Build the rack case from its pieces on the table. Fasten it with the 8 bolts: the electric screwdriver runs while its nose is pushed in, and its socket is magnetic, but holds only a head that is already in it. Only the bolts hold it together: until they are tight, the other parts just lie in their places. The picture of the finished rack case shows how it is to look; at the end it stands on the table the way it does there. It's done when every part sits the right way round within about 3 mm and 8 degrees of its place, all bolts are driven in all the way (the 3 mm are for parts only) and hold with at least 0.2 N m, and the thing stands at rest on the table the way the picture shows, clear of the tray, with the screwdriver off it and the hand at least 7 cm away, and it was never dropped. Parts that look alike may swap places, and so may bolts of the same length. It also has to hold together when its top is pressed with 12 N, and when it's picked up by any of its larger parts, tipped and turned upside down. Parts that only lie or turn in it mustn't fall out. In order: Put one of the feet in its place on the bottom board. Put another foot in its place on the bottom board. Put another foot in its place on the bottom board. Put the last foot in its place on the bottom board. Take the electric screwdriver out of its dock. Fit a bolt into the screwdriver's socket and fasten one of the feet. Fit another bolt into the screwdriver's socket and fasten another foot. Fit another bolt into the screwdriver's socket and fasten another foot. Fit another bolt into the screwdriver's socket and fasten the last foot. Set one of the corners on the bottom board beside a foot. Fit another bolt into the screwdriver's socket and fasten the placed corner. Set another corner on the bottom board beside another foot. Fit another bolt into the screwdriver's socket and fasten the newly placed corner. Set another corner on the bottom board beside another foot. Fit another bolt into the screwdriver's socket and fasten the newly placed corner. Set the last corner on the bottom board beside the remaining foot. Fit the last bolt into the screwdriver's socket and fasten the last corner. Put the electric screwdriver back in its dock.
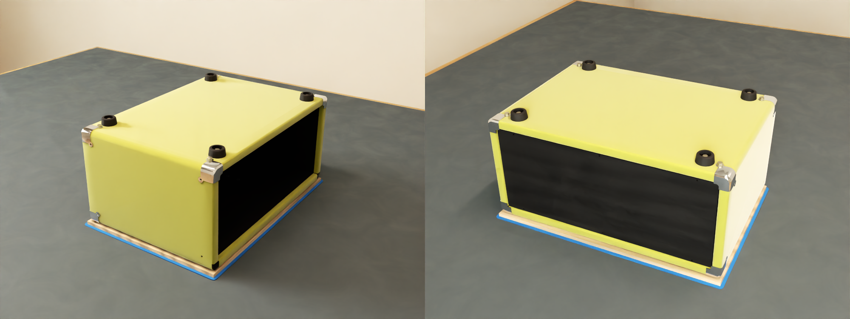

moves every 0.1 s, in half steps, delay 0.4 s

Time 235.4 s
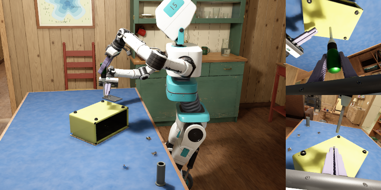C520 R444662681497526404400494502002e504654786 L437619669449584517471501404038e516583599

R500506491
hold
R501500502500500500500
R500500500
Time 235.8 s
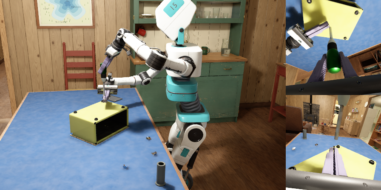C520 R444664668496511401400499504002e506658775 L437619669449584517471501404038e516583599

hold
hold
hold
hold
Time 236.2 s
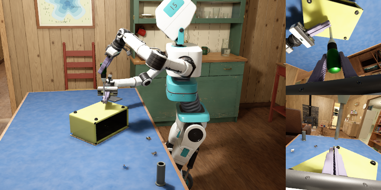C520 R444665667496510401400499504002e506658775 L437619669449584517471501404038e516583599

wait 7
L501500502
L500508500
L502516499
L503522497
L504522498
L502518499
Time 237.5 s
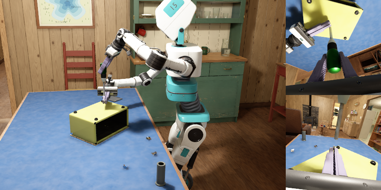C520 R444665667496510401400499504002e506658775 L437619669449584517471501404038e516584599

L500514500
L502510499
R500496500 L502510499
L502512499
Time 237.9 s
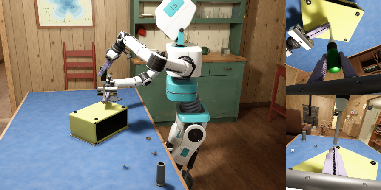C520 R444665667496510401400499504002e506658775 L437624669449584517471501404038e516586597

L502514499
R500492500497500499505 L502514499
hold
hold
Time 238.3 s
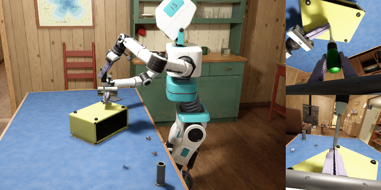C520 R444666667496511401400499504002e506658775 L437626669448584517471501404038e517587597

R502494499498500501500
hold
hold
hold
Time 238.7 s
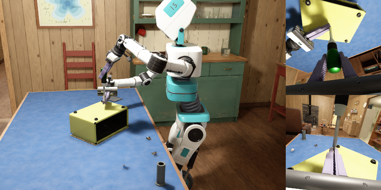C520 R444665667496511401400500504002e506658775 L437627669448584517471501404038e517587597

R499496498498500501505
R500496500
hold
hold
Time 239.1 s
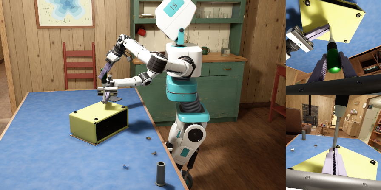C520 R444665667496511401400500504002e506658775 L437627669448584516471501404038e517587597

hold
hold
R500496500497498499505
R500496500497498499505
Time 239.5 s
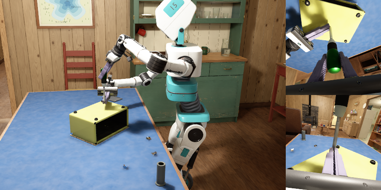C520 R444665667495511401400499504002e506658775 L437627669448584516471501404038e517587597

R502496499498500501514
R502496499498500501514
hold
hold
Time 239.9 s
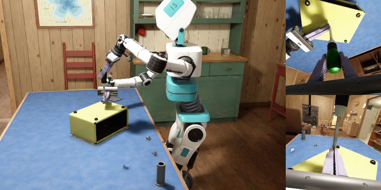C520 R444665667496511401400500504002e506658775 L437627669448584517471501404038e517587597

hold
hold
hold
hold
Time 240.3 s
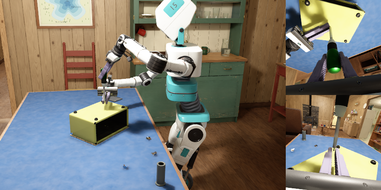C520 R444664667496510401400499504016e506658775 L437628669449584517471501404038e517588597

hold
hold
hold
hold
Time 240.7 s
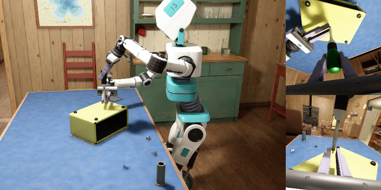C520 R444665667496510401400499504015e506658775 L437628669449584517471501404038e517588597

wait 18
R501498506
R500496515 L500496500
R500496530502500504500 L500494496
R500494546503498507500e499496542 L497494488
R499494559510496518496 L494494472
R498498571515494530500 L491494454500498500500e521502484
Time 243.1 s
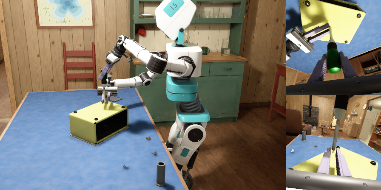C520 R444664668496510401400499504015e507658776 L437628669449584517471501404038e517588597

R497502580520490541500 L486494437500496500500
R493506586523486549500 L482494423498494501500
R491512591528482553500 L480500413498492501500
R489516596528478555500 L480506413500492500500
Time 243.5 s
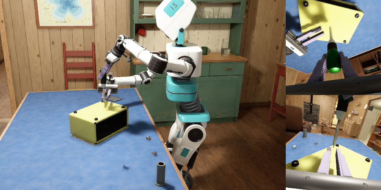C520 R444663679496515401401489502015e506657787 L436627664449584517471501404038e519588594

R488518599529476553500 L482514423500494500500
R487518601528476549500 L484520437498494501500
R488520603527474547503 L489522455498494501500e516506491
R489522605526470545500 L495520474500496500500
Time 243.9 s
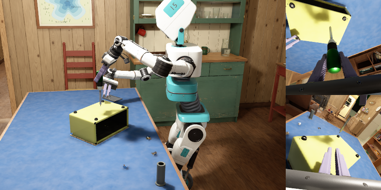C520 R441665699498532405413453486011e506652800 L432627647448584514475501403038e525592590

R489522605525470544500 L499512487
R489524605525468542500
R489526605526466539496e503468532
R489524605526464539500
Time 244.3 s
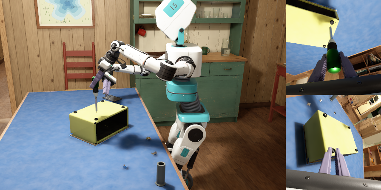C520 R438669722500551414441430459011e506646809 L429632634448584511479500402038e529594587

R491526604525462537500
R490528602526462535500
R486528604527460532500
R487528606527458532500 L502498499
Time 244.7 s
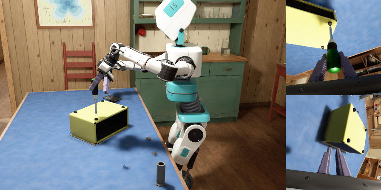C520 R435674745501566425477427436014e507640817 L429633633447584511480500402038e529594587

R489530605526456530500
R490532602525454528500
R487532601526452526503
R490534602528450525500 L500498500
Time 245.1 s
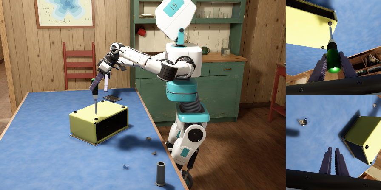C520 R432679768503579439517440422010e507635820 L429633633447584511480500402038e529594587

R489536601527448523500
R491542600528444520500e490478498
R490546594529442518503
R489546585529442516496
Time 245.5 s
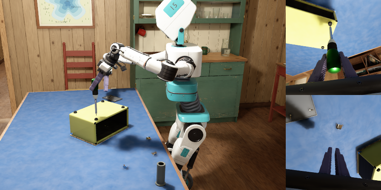C520 R429686790503590457555462426010e506631821 L429633633447584511480500402038e529594587

R491546569528444514500
R493546553526450510500
R494540535520462506500
R498530520512474503500
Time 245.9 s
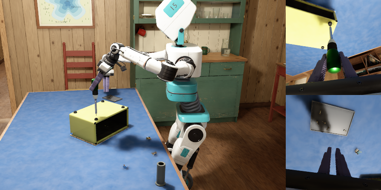C520 R427695810504597478586485451013e503627818 L429633633447584511480500402038e529595587

R500518511507486501500
R499506503503494501500
R498500501
hold
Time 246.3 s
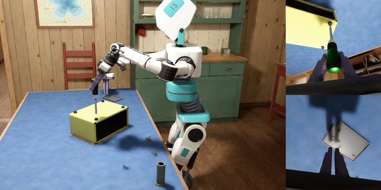C520 R426704820502600495598497481009e501629816 L429633633447584511480500402038e529595587

hold
hold
hold
hold
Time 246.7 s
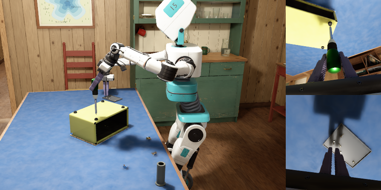C520 R426706821502600497599498486009e501629816 L429633633447584511480501402038e529595587

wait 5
L500504500
L502510499
L502518499
L502522499
L500518500
L500512500
L503508501
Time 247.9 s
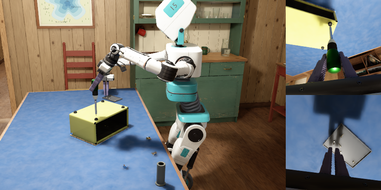C520 R426706821502600497599498486009e501629816 L429635633447584511480500402038e530596587

L503506501
L500504500
hold
L500506500
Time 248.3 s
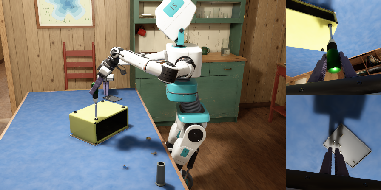C520 R426706821502600497599498486009e501629816 L429639633448584511480500402038e530597586

hold
hold
hold
hold
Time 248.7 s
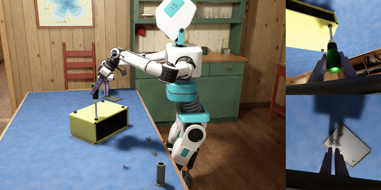C520 R426706821502600497599498486009e501629816 L429639633447584511480500402038e530597586

hold
hold
hold
L498502501
L498498501
L498494501
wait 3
L500500500
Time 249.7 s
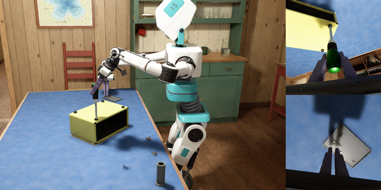C520 R426706821502600497599498486009e501629816 L429639633448585511480500402038e530597587

L500502500
L502504499
hold
L500502500
